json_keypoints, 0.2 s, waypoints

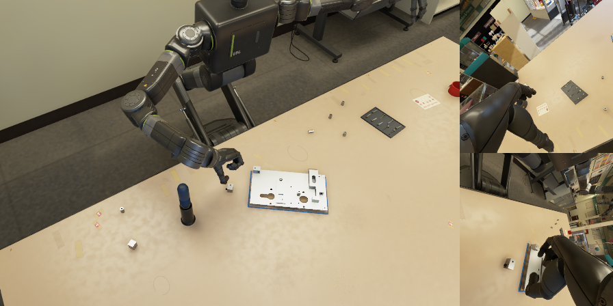R 526 -335 89, 38 22 -90, -51 86 0, 22, tips 17 21 106, 17 72 107, 7 43 75, -10 40 66, -22 39 60. L 415 468 368, 0 0 -100, -100 0 0, 96, tips 15 12 123, 21 -106 124, 4 -106 125, -13 -107 122, -28 -104 102. Base. Camera 1122 -729 1057, -54 35 -77, 54 84 0
{"right": {"points": [480.4, -361.3, 197.2, 536.2, -353.3, 89.2, 515.0, -317.3, 89.0], "thumb": [17.1, 21.0, 106.2], "index": [16.9, 72.0, 107.2], "middle": [6.6, 43.4, 74.5], "ring": [-9.9, 39.9, 66.2], "little": [-21.6, 39.0, 59.8]}, "left": {"points": [415.7, 468.2, 487.8, 357.3, 468.1, 367.9, 473.3, 468.1, 367.6], "thumb": [15.1, 12.0, 123.1], "index": [21.1, -105.7, 124.2], "middle": [4.0, -106.2, 125.3], "ring": [-12.6, -106.9, 121.5], "little": [-28.1, -104.4, 102.2]}, "base": [0.0, 0.0, 0.000]}

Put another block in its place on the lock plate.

{"right": {"points": [488.1, -364.4, 187.1, 538.0, -351.6, 76.8, 511.8, -319.1, 76.6], "middle": [6.6, 43.4, 74.6], "ring": [-10.0, 40.0, 65.5], "little": [-21.4, 39.0, 59.8]}, "left": {"points": [415.6, 468.2, 487.7, 357.4, 468.1, 367.8, 473.4, 468.1, 367.6]}, "base": [0.0, 0.1, 0.000]}
